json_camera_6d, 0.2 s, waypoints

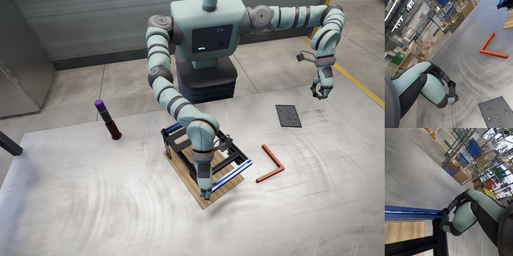R 42 192 609, 4 64 77, -6 77 -63, 4, tips 15 25 91, 16 48 92, 6 36 58. L 489 -125 776, 3 64 77, -20 -75 63, 5, tips 15 -25 91, 15 -49 92, 6 -37 58. Base. Camera 744, -4 -64 -77
{"right": {"position": [0.042, 0.192, 0.609], "rotation": [0.998, 0.022, -0.065, -0.058, 0.771, -0.635], "gripper": 0.004, "thumb": [0.015, 0.025, 0.091], "index": [0.016, 0.048, 0.092], "middle": [0.006, 0.036, 0.058]}, "left": {"position": [0.489, -0.125, 0.776], "rotation": [-0.979, 0.176, -0.103, -0.202, -0.750, 0.629], "gripper": 0.005, "thumb": [0.015, -0.025, 0.091], "index": [0.015, -0.049, 0.092], "middle": [0.006, -0.037, 0.058]}, "base": [0.000, 0.000, 0.000]}

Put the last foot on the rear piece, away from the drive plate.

{"right": {"position": [0.046, 0.195, 0.613], "rotation": [0.998, 0.023, -0.064, -0.058, 0.769, -0.636], "gripper": 0.001, "thumb": [0.015, 0.028, 0.090], "index": [0.016, 0.046, 0.091], "middle": [0.006, 0.036, 0.059]}, "left": {"position": [0.489, -0.125, 0.776], "rotation": [-0.979, 0.177, -0.103, -0.201, -0.751, 0.629], "gripper": 0.002, "thumb": [0.015, -0.028, 0.090], "index": [0.016, -0.047, 0.091], "middle": [0.006, -0.037, 0.059]}, "base": [0.000, 0.000, 0.000]}
